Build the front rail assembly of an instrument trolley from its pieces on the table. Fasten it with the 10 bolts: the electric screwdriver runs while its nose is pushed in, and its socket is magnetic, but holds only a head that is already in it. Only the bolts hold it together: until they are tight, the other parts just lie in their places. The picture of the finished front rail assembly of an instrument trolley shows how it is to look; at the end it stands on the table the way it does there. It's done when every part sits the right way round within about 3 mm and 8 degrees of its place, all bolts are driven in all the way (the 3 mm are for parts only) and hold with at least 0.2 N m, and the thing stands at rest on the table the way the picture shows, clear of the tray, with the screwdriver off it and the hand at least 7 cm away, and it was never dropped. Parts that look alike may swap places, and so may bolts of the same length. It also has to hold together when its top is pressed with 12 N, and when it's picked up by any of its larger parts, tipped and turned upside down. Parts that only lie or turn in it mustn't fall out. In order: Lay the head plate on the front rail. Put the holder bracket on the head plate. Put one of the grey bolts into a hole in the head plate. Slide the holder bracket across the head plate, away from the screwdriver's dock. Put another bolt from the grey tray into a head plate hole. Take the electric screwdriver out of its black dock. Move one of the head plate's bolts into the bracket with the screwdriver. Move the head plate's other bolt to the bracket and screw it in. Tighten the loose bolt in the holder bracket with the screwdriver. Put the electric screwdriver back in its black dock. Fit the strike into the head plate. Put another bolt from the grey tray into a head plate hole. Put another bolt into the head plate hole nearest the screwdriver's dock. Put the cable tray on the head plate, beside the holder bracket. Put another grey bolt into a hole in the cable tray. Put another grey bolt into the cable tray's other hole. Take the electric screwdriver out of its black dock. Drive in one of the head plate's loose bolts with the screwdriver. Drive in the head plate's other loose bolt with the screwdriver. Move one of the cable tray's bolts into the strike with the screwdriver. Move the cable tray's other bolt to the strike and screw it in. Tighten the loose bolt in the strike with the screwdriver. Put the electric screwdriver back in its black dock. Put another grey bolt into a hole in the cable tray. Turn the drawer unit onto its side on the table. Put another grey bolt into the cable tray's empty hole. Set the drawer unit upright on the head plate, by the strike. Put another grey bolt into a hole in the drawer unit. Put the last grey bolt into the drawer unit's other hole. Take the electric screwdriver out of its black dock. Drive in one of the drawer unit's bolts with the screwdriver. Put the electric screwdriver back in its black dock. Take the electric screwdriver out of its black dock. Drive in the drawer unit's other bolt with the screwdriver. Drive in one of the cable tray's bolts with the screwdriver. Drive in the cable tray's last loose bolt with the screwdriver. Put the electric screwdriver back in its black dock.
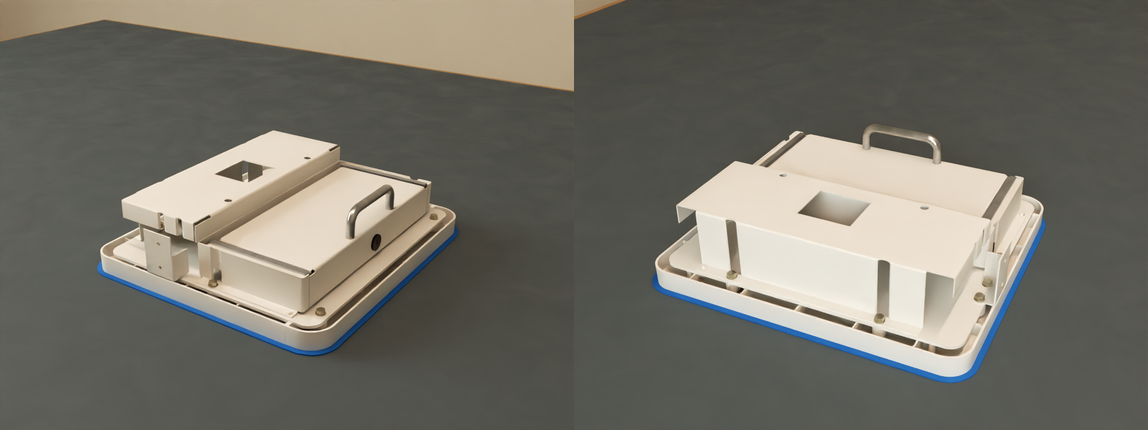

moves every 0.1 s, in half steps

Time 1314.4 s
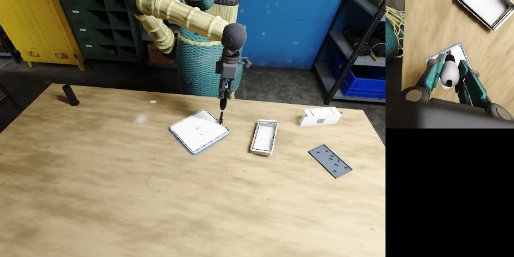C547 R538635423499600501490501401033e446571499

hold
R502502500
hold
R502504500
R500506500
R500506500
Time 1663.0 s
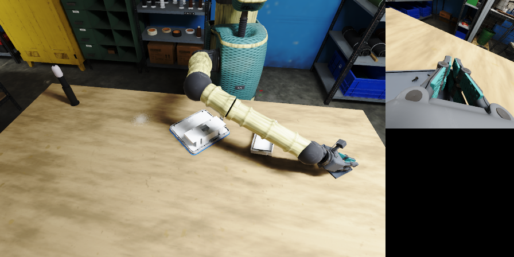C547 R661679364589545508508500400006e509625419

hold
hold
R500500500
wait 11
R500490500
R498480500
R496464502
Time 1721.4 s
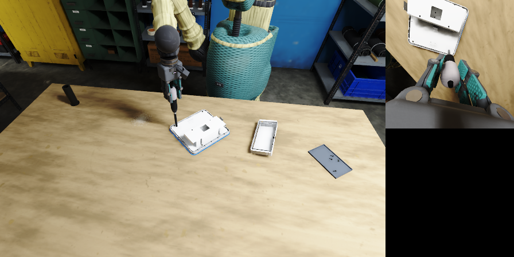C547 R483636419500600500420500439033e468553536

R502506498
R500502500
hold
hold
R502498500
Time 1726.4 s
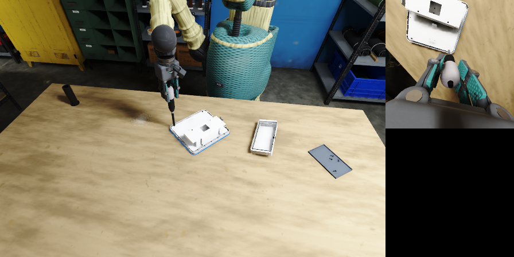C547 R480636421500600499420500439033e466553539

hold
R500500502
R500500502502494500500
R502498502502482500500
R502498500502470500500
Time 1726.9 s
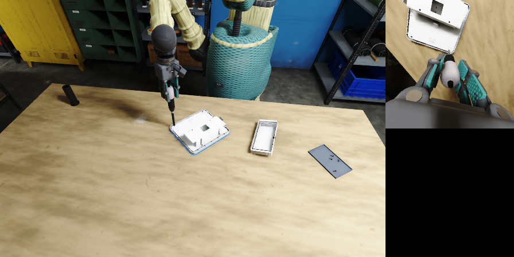C547 R480636421500600499424499435033e465554539

R500498500502466500500
R500498502502464500500
R500498500502464500500
R500498500502466500500
R500498500502466500500
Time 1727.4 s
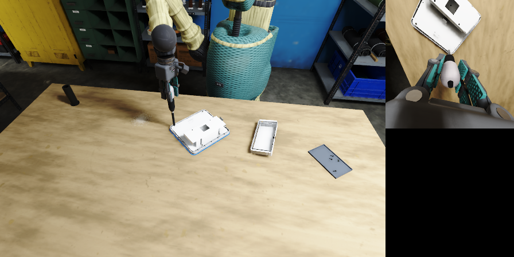C547 R480635421500600499450499413033e458557538

R502500500502466500500
R502500500502464500500e474520491
R502500500504464500500
R500500500502466500500
R500500498502470500500
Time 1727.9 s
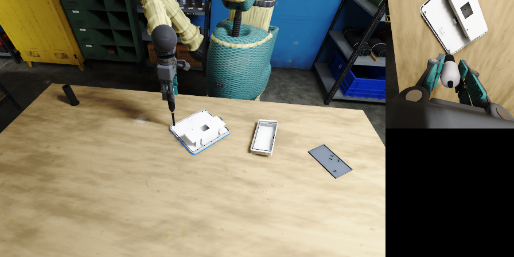C547 R481635421500600499481499402033e452561537

R500500498502482500500
R500498498
R502500498
R502500496
hold
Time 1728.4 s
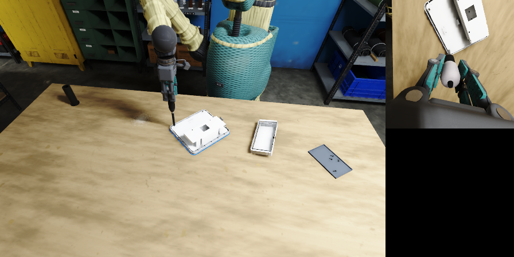C547 R481635420500600500489500401033e451562536

R500500496
hold
R502500496
R502500498
R502500500
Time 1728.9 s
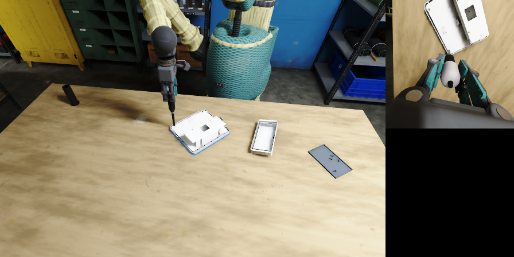C547 R481635419500600501489501401033e451563535

hold
R502500500
hold
hold
hold
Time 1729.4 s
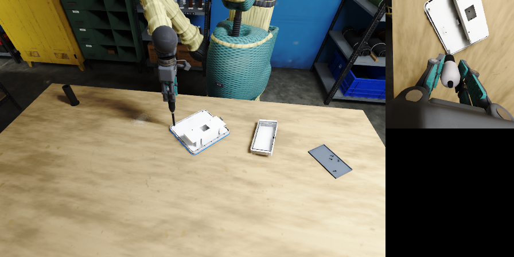C547 R481635420500600500489500401033e452562535

hold
hold
hold
hold
hold
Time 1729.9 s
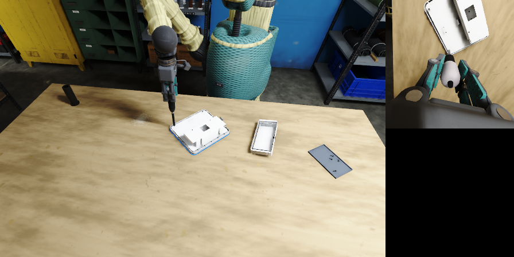C547 R481635420500600500489500401033e451562535

hold
hold
hold
hold
hold
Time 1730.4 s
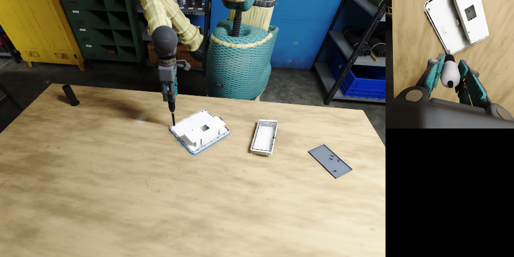C547 R481635420500600500489500401033e451562535

hold
hold
hold
R500502500
hold
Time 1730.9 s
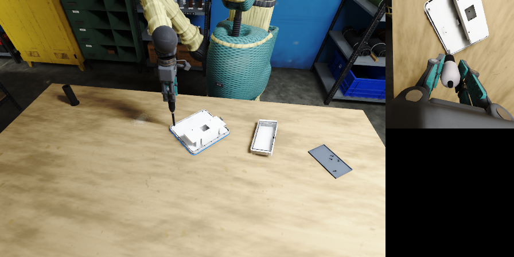C547 R481635420500600500489500401033e451562535

hold
hold
hold
hold
hold
hold
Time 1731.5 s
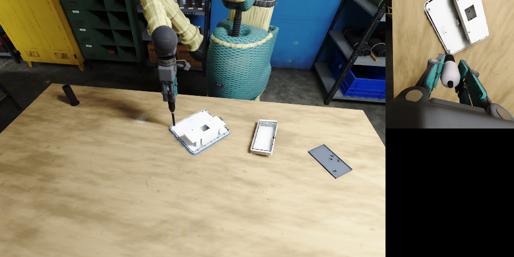C547 R481635420500600500489500401033e451562535

hold
hold
hold
hold
hold
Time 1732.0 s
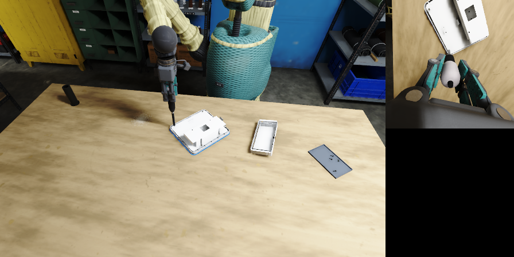C547 R481635420500600500489500401033e451562535

hold
R502498498
R502494498
R502490500
R502488502
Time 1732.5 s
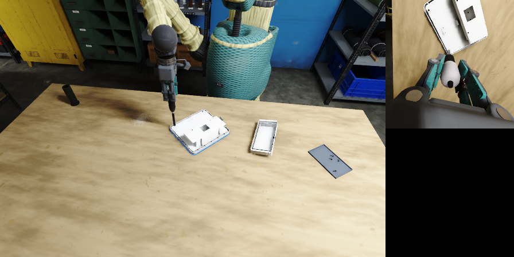C547 R481634420501600500489500401033e451562536

R500486502
R500486500
R500482500
R500474502
R502462504500504500500
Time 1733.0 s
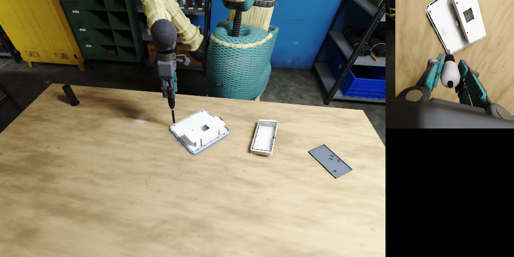C547 R481630420501600500488500401033e452561537

R502456502500510500500
R504470500500520502500e514488505
R504490498500530502500
R502500498500536502500
R504500498500536502500
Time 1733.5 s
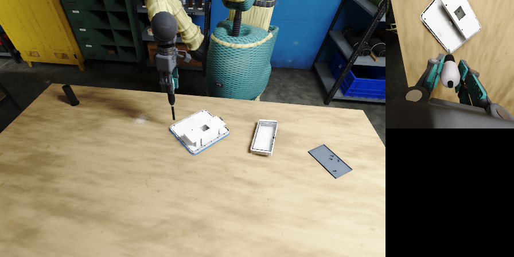C547 R482625420499600500464499407033e457558538

R506498498498536502500
R504498498498536502500
R504500498500536500500
R504500498500536500500
R506502498500536502500
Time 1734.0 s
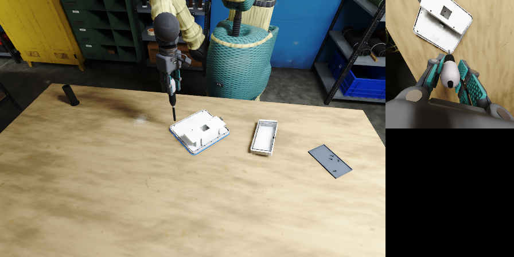C547 R483626419498600499435498424033e465554538

R506502498500534502500
R504506498500528500500
R502516500500522500500
R502522502498512500500
R502522502
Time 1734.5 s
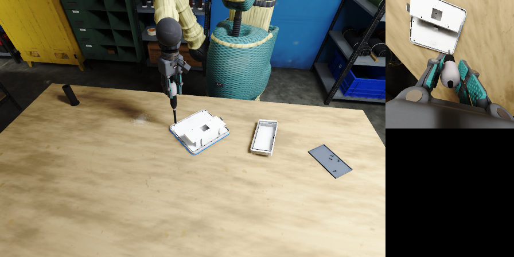C547 R484630419498600499421498439033e470552537

R500514502500500500500
hold
hold
hold
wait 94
R500500502
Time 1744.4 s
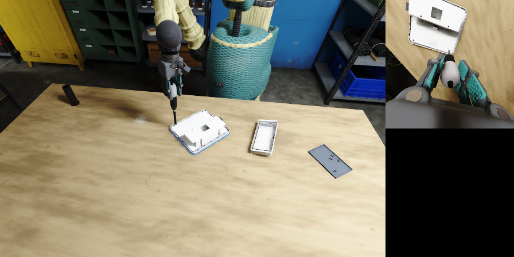C547 R483631419498600499421498439033e470552537

R494504506
R490508508
R492510508
R496512506
R498508504
